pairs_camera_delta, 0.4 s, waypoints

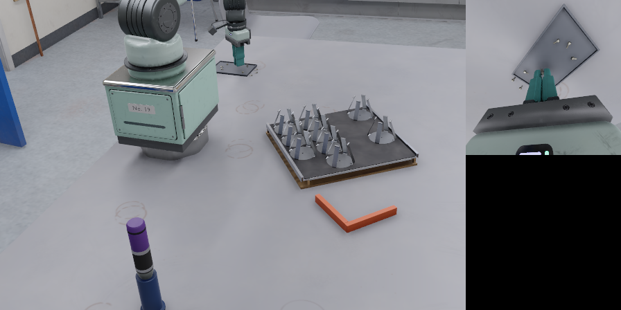R 22 -330 2017, 7 85 52, -46 -44 77, 6. Camera 812, -7 -85 -52

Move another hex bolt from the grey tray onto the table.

position x=+50 y=-6 z=+2 rotation rx=+2.9 ry=+28.5 rz=+17.8 grip=-6
